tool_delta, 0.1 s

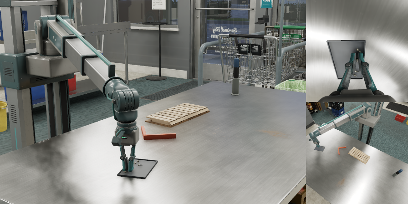R -91 560 1329, 0 100 0, -97 0 26, 6. Base. Camera 578, 0 25 97, 100 1 0

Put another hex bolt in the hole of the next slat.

R500500497500500500494
